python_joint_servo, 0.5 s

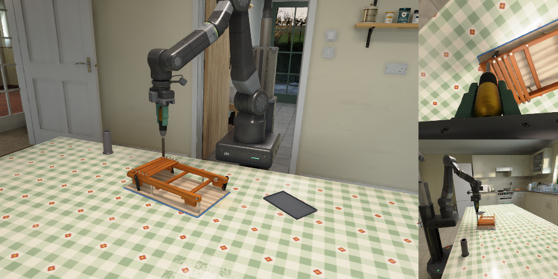R joints 27 27 93 0 60 6, 418 -257 215, 0 0 -100, 55 84 0, 29. Torso joints 432. Base. Camera 1383 274 504, -90 -32 -31, -34 94 3
arm.servo_j([0.474, 0.463, 1.625, -0.003, 1.055, 0.106])
arm.gripper.move(0.029)
torso.move(0.432)
base.move(0.000, 0.000, 0.000)

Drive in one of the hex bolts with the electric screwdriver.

arm.servo_j([0.473, 0.467, 1.628, -0.004, 1.051, 0.108])
arm.gripper.move(0.019)
